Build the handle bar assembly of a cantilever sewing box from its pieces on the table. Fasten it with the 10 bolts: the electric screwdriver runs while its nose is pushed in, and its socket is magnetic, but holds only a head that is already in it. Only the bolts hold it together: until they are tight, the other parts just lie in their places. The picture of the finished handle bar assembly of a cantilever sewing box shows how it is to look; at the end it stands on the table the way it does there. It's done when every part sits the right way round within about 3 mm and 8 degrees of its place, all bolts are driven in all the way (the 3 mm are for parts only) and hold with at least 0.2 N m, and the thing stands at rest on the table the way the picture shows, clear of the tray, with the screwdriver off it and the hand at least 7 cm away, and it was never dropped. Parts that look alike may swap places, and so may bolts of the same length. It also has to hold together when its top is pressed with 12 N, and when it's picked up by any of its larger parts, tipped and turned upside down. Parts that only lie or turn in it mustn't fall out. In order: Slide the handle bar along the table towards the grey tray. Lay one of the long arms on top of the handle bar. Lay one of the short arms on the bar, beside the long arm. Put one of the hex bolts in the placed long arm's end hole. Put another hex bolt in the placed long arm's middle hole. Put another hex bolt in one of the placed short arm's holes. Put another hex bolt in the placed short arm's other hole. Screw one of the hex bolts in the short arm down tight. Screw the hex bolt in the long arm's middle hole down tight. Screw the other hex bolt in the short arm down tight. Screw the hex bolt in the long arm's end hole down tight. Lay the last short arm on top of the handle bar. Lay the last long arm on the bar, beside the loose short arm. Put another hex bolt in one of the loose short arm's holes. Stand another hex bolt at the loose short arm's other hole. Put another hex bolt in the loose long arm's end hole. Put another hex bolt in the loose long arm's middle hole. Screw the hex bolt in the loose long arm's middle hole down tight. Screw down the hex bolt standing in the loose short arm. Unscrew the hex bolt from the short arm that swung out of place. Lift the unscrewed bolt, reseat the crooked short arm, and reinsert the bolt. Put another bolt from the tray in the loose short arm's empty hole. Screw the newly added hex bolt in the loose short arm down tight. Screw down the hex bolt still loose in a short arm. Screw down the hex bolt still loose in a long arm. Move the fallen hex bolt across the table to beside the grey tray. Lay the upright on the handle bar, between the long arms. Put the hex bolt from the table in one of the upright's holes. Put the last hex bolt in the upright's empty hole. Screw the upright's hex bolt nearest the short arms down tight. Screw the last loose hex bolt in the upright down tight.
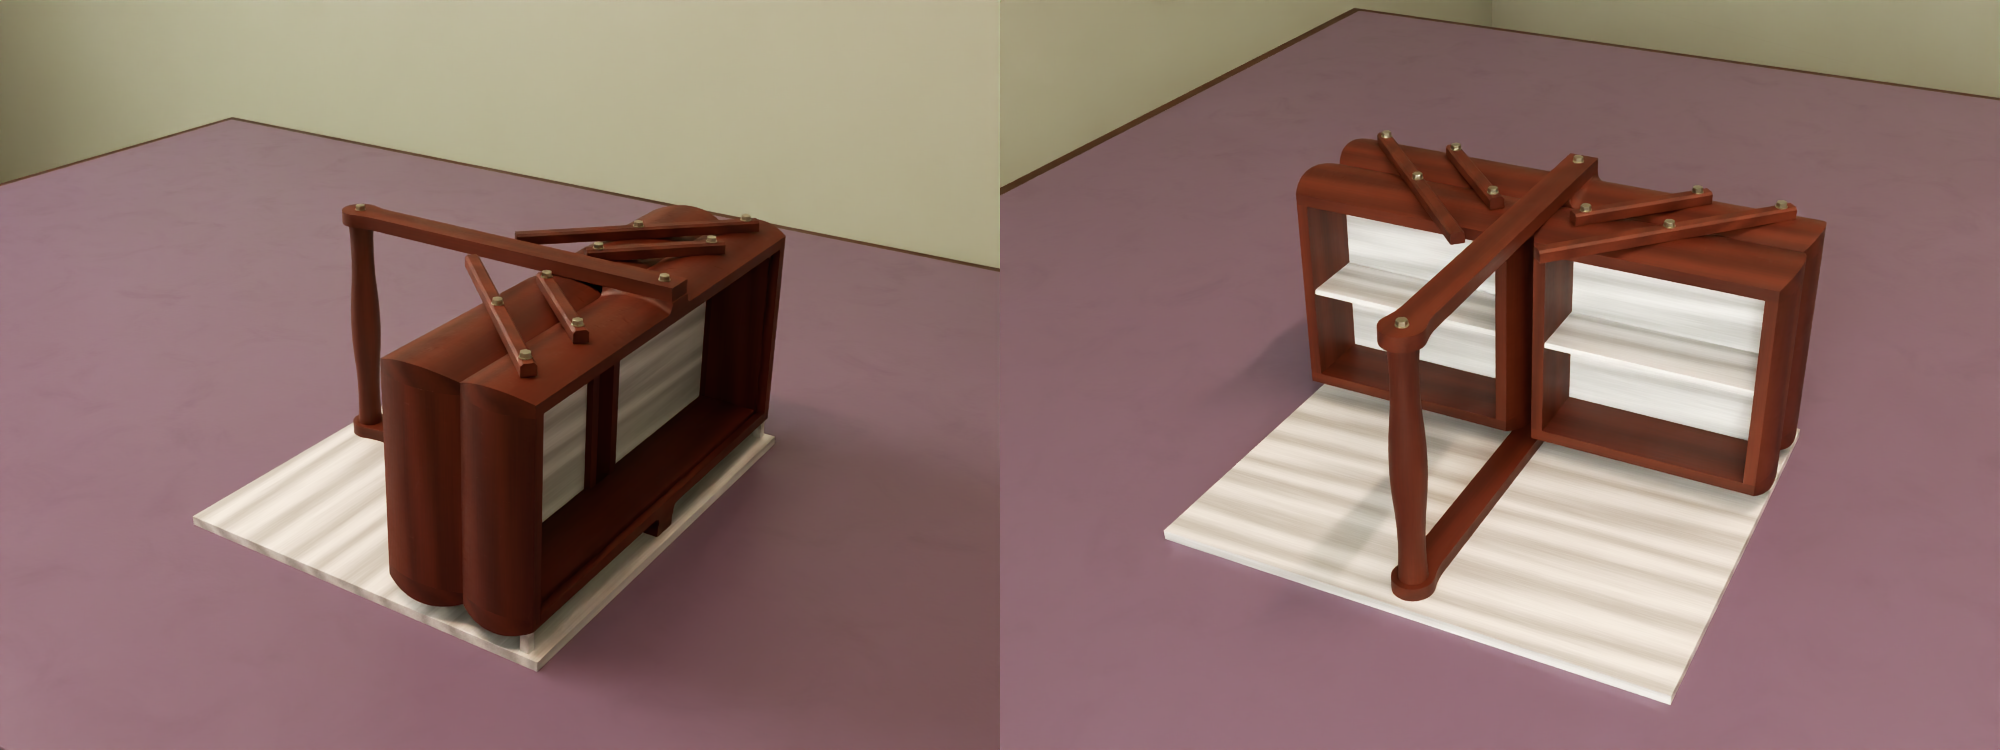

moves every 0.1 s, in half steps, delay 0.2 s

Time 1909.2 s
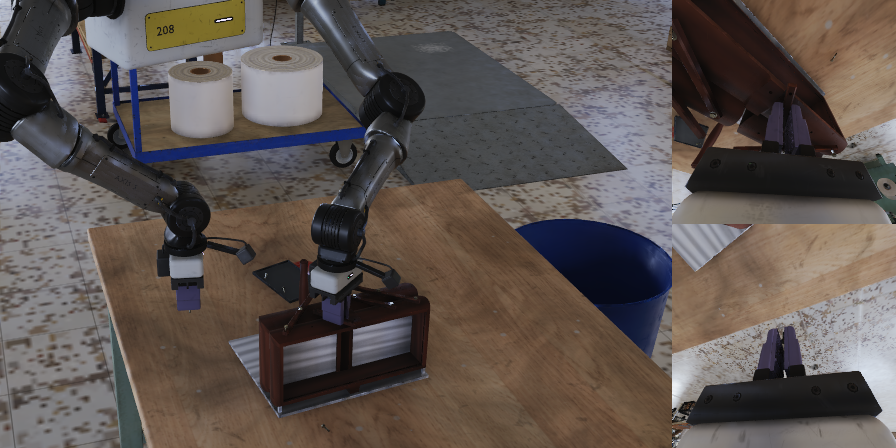C527 R446734625500600496516496401006e387634609 L508748645500600503450503413007e534676717

hold
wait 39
L500498500
L500488500
L500476500500498500500
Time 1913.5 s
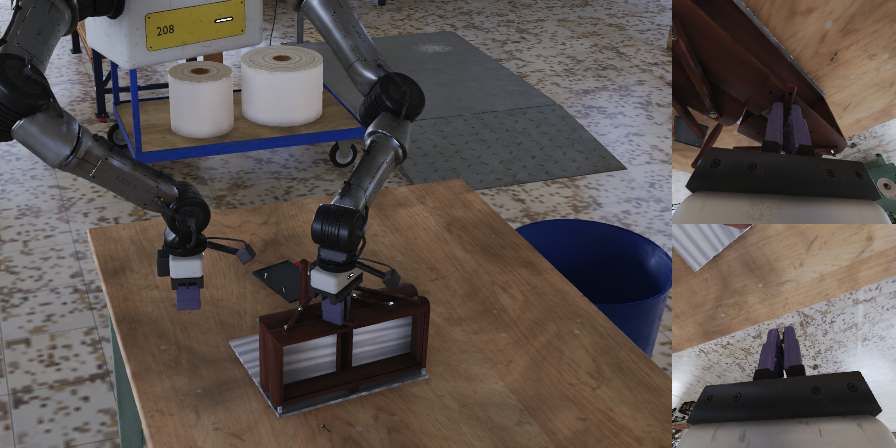C527 R446734625500600496516496401006e387634609 L508748645500600503450503413007e534676717

L499474502500482500500
L496480502500464500500
L492488503500450500500
L490494505502440501500
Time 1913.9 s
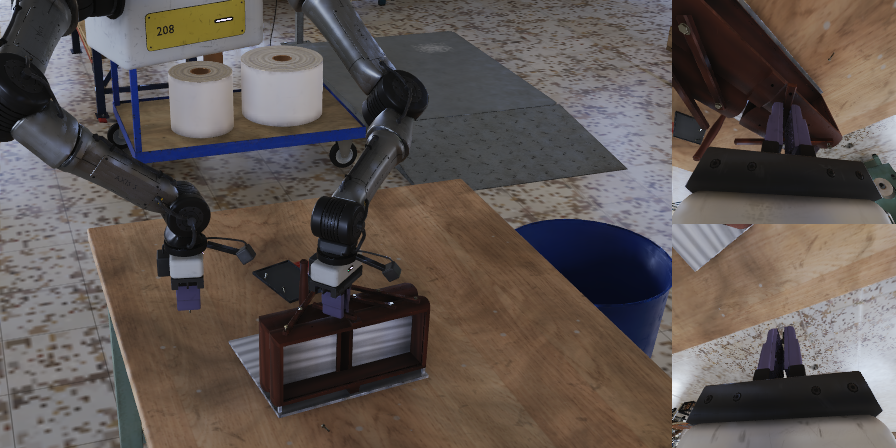C527 R446734625500600496516496401006e387634609 L507743645500600503463503407007e535675718

L490496505502434501500
L489498504500434500500
L490498502500436500500e493512505
L492498503500436500500
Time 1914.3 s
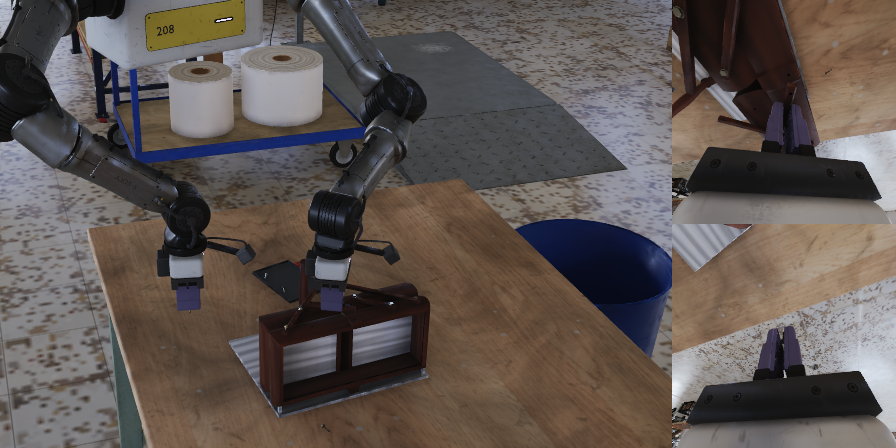C527 R446734625500600496516496401006e387634609 L506742645498600503503503400007e533678720

L492496503500434500500
L489496504500434500500
L489496504501436498500
L492496503501436498500
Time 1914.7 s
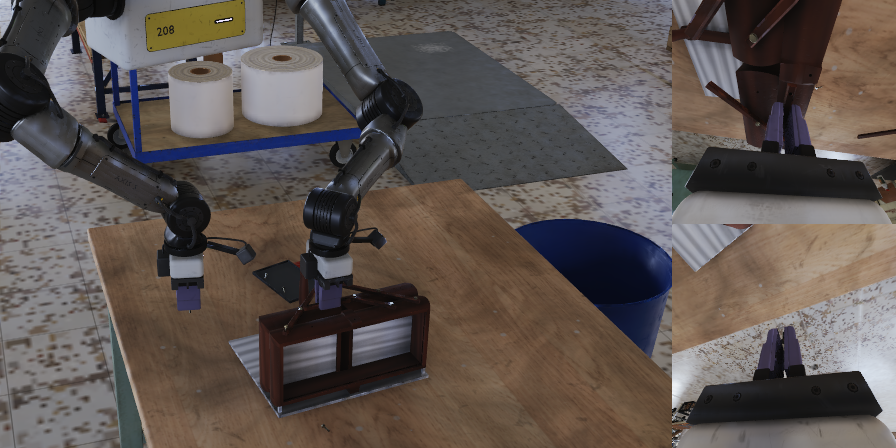C527 R446734625500600496516496401006e387634609 L503741645497600502555503417007e531682722

L492496503500438500500
L492498503500442500500
L492498503500452500500
L495498503500462500500
